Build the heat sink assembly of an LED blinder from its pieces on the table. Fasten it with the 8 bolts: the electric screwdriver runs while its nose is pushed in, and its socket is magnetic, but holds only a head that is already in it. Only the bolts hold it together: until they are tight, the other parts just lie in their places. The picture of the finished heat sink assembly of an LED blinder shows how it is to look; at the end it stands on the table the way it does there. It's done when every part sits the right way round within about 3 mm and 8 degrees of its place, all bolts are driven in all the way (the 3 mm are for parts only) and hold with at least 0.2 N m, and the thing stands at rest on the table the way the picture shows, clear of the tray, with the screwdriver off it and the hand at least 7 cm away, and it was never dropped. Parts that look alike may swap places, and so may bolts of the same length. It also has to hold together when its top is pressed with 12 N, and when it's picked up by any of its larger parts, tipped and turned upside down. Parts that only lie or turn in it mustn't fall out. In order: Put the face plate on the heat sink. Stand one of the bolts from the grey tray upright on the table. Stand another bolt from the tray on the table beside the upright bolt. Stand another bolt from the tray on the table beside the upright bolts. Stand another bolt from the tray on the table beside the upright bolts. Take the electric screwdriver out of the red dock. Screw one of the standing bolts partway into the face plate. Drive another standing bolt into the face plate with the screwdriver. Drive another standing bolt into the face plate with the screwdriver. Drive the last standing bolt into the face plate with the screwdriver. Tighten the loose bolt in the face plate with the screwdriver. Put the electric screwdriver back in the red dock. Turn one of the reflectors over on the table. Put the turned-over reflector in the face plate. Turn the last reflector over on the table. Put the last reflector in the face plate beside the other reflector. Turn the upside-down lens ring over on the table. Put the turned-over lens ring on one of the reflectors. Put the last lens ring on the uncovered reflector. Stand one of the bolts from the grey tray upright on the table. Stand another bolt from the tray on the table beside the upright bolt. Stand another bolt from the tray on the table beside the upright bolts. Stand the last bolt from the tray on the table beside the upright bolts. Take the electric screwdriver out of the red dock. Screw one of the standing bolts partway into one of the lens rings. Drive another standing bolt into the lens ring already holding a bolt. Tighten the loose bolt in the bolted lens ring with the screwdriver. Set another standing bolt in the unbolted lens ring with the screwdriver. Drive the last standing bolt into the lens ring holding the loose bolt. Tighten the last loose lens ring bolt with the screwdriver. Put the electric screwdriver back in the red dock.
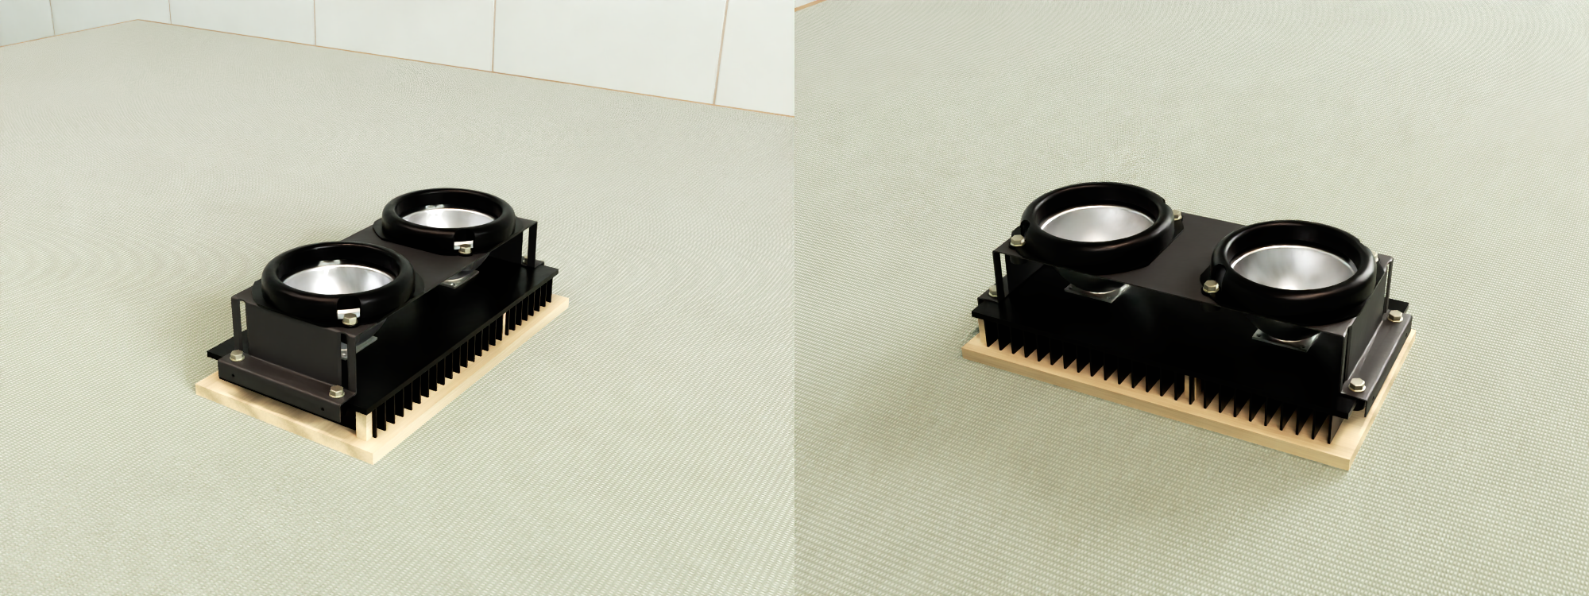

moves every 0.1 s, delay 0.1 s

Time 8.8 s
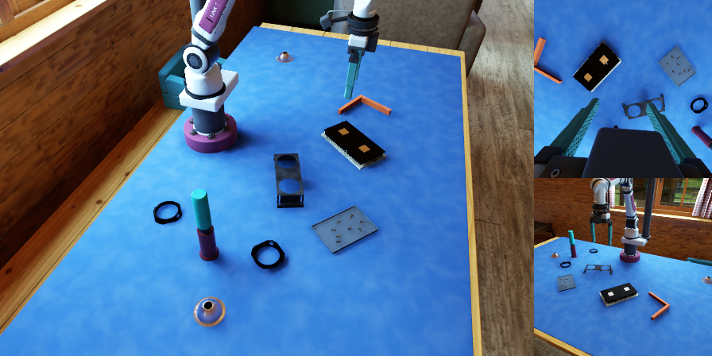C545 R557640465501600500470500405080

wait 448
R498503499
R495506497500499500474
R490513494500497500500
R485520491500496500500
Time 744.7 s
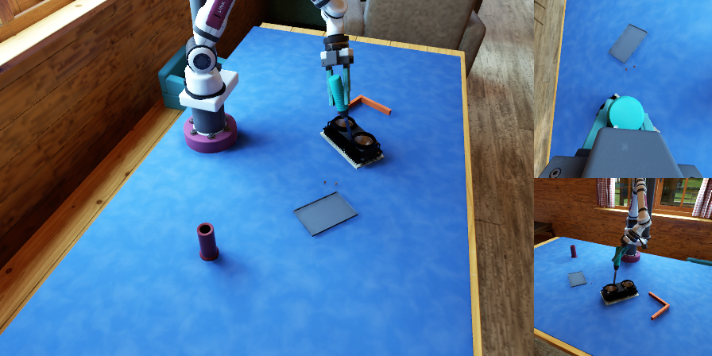C545 R556664481510584446415535539033

R497498496
hold
hold
hold
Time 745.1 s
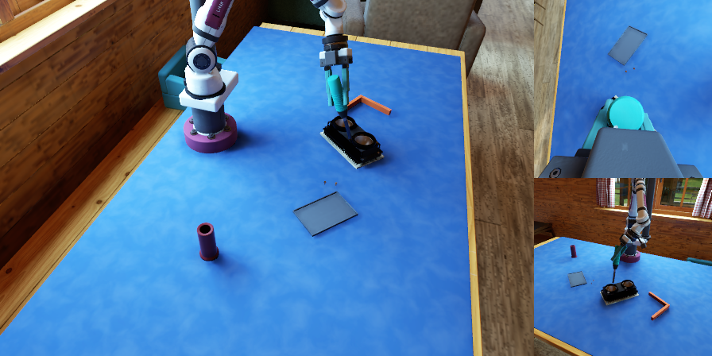C545 R556664480510583446415535539033

hold
R500499500
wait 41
R499496500
R498491501
R499488501500498500500
R502489500499496501500
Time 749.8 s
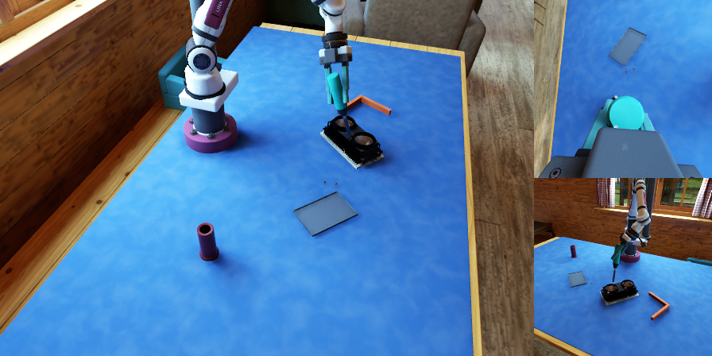C545 R555661480510584446415535538033

R509493498499491503500
R517496497498486505500
R524497496498481507500
R530496496497477508500
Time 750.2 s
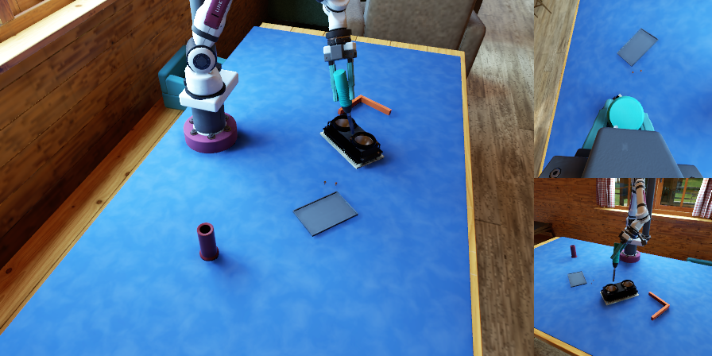C545 R561659479514583447407529521033

R533496495497474508500
R534497494497473508500
R533497494497473509500
R532496495497472509500
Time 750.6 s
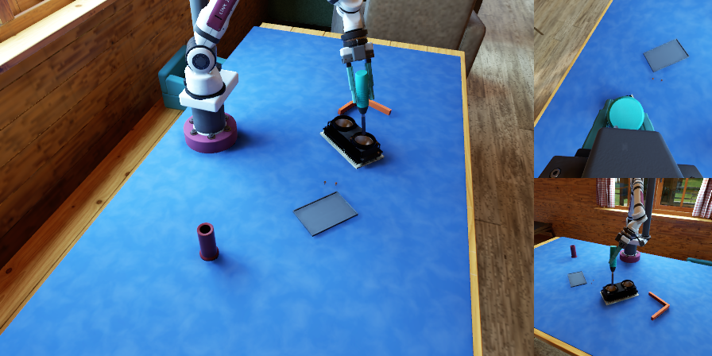C545 R575658477522584450403516484033

R532496495497473509500
R530496494497474508500
R527497495497478507500
R521499496498482505500
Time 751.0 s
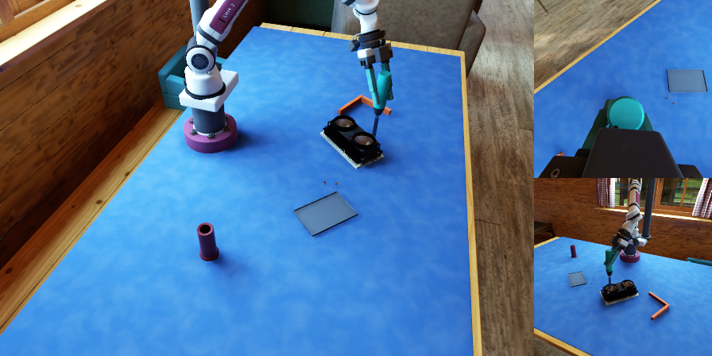C545 R587657475528586456414503450033

R513503498499488503500
R506507499499493501500
R501509500499496501500
R498508500
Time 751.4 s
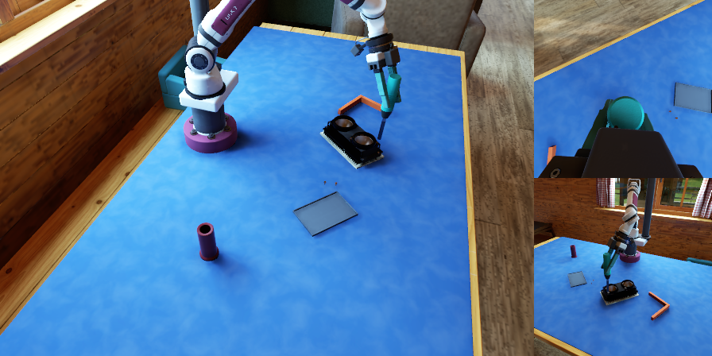C545 R591660474531586459421499439033

R498505501
hold
hold
hold
hold
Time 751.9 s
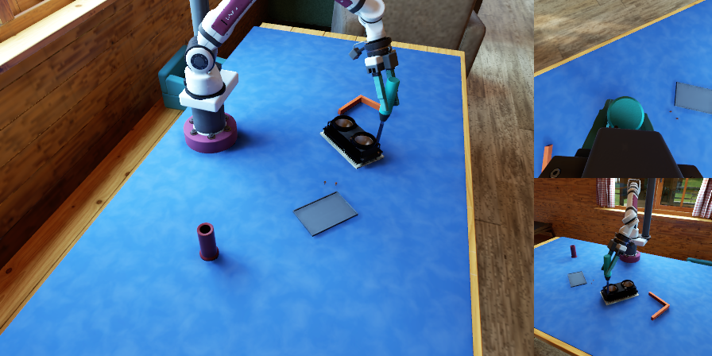C545 R590662474530586459421499439033

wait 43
R500501500
R500503500
R500503500
hold
hold
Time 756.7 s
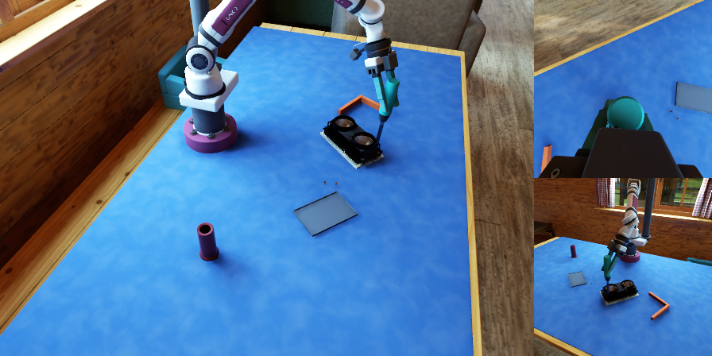C545 R590662474530586459421499439033

hold
hold
hold
hold
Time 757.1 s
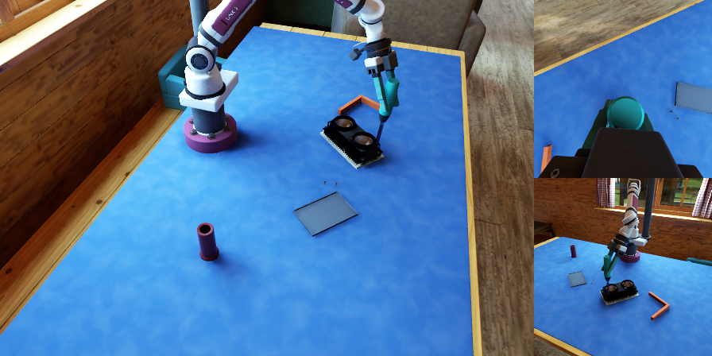C545 R590662474530586459421499439033

hold
hold
hold
hold
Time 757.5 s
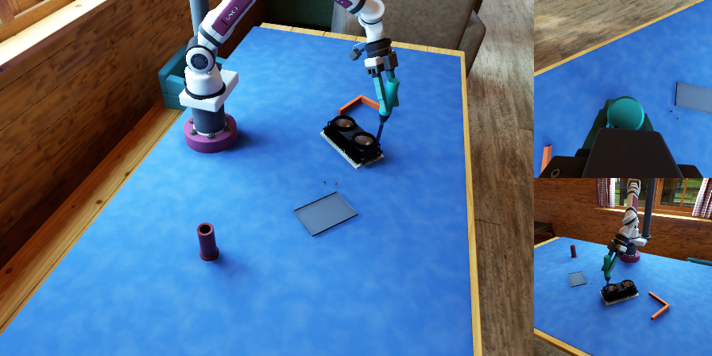C545 R590662474530586459421499439033

hold
hold
hold
hold
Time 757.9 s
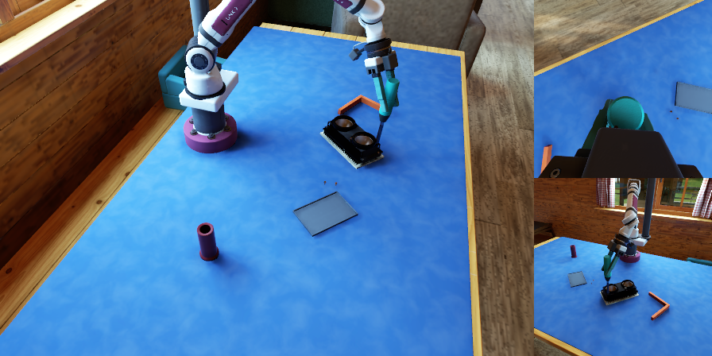C545 R590662474530586459421499439033

hold
hold
hold
hold
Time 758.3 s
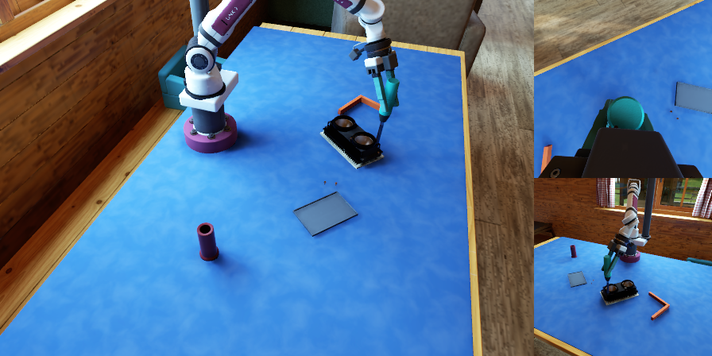C545 R590662474530586459421499439033

hold
hold
hold
hold
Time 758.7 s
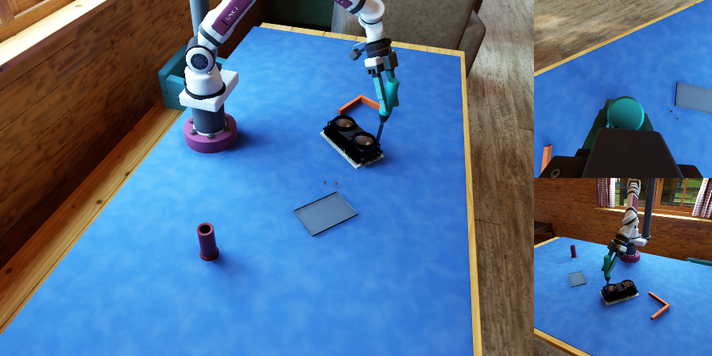C545 R590662474530586459421499439033

hold
hold
hold
hold
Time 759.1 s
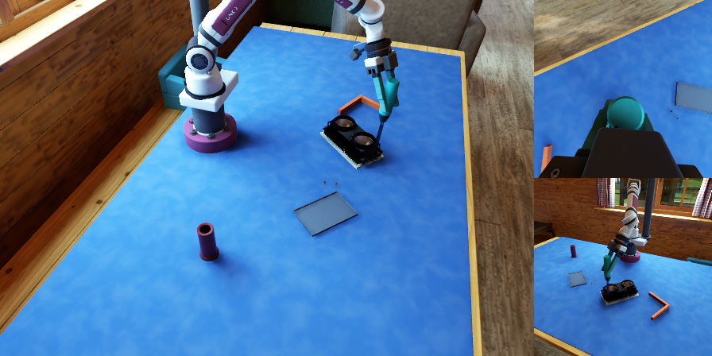C545 R590662474530586459421499439033

hold
hold
hold
hold
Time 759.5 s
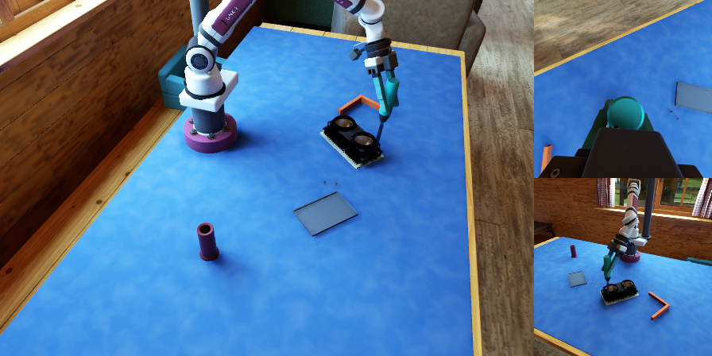C545 R590662474530586459421499439033

R500502501
hold
R500503500
hold
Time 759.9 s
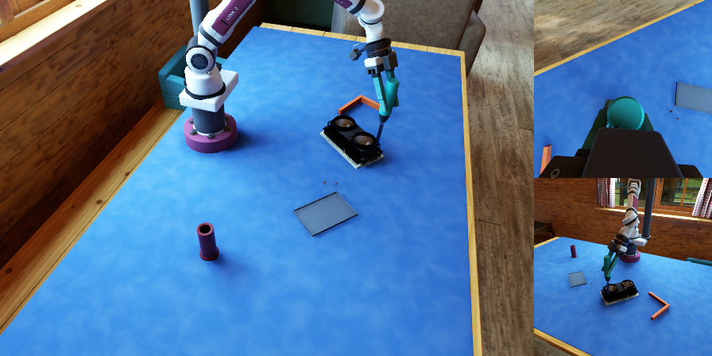C545 R590662475531586459421499439033

R500503500
hold
hold
R500499500
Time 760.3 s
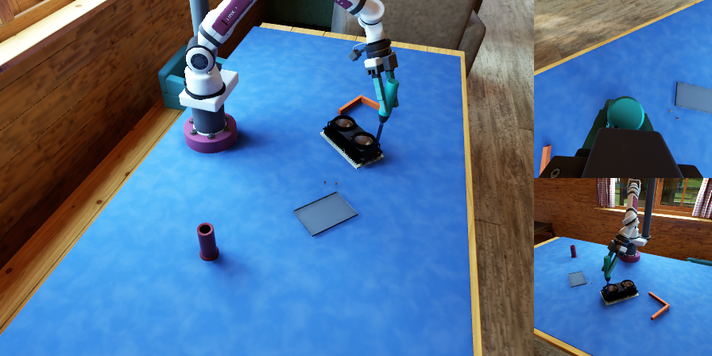C545 R590663475530586459421499439033

hold
R500499501
hold
hold
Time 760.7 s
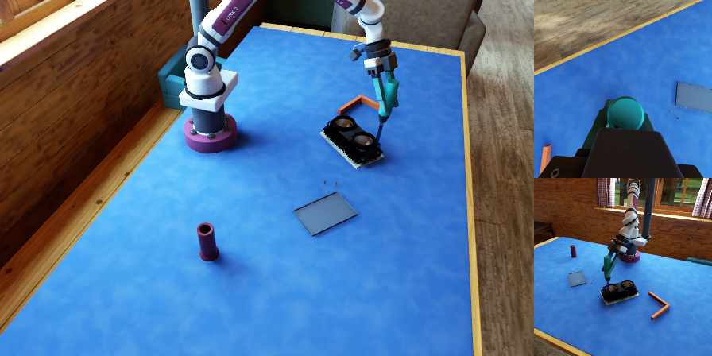C545 R590663475530586459421499439033

R500499500
hold
hold
hold
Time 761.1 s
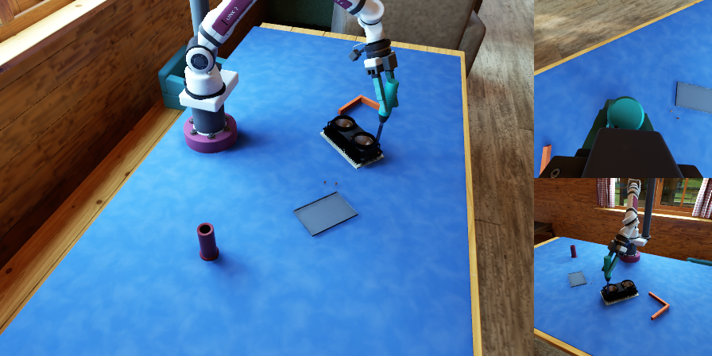C545 R590663475530586459421499439033

hold
hold
hold
hold
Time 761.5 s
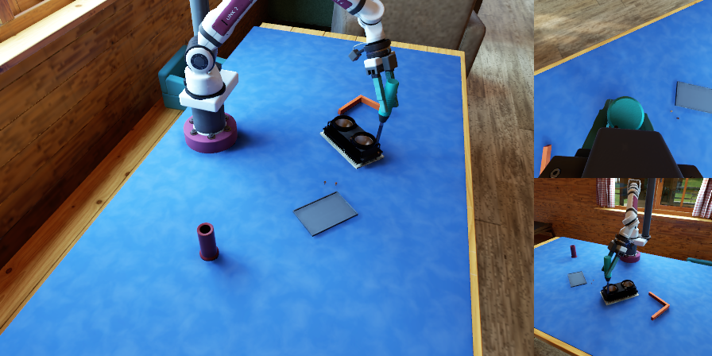C545 R590663475530586459421499439033

hold
hold
hold
hold
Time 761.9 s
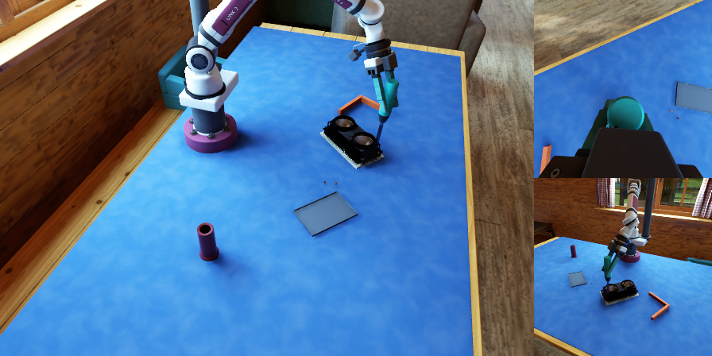C545 R590663475530586459421499439033

hold
hold
hold
hold
